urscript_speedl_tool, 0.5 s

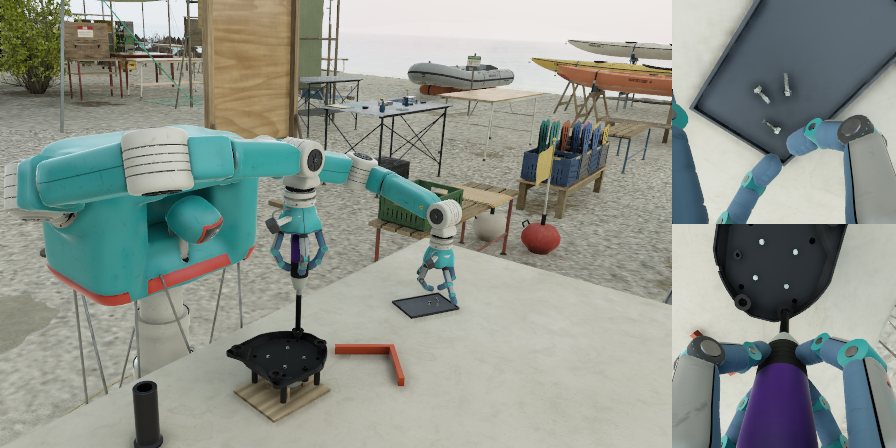R -52 437 1035, 2 100 -1, -26 1 97, 28, tips 0 -22 120, 20 0 119, 0 19 119, -21 0 120. L 295 647 1406, -1 100 -1, -94 -1 -33, 11, tips 0 12 111, 96 0 109, 0 -12 111, -96 0 108. Base. Camera 675, 1 32 95, 100 -5 0

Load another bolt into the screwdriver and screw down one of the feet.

speedl(in_tool([0.001, 0.001, 0.003, 0.00, 0.00, 0.00]), a=5) # right
rq_move(229) # right
set_thumb([0.000, 0.000, 0.000]) # right
set_index([0.000, 0.000, 0.000]) # right
set_middle([0.000, 0.000, 0.000]) # right
set_ring([0.000, 0.000, 0.000]) # right
speedl(in_tool([0.000, 0.000, 0.000, 0.00, 0.00, 0.00]), a=5) # left
rq_move(233) # left
set_thumb([0.000, 0.000, 0.000]) # left
set_index([0.000, 0.000, 0.000]) # left
set_middle([0.000, 0.000, 0.000]) # left
set_ring([0.000, 0.000, 0.000]) # left
set_base([0.000, 0.000, 0.000])
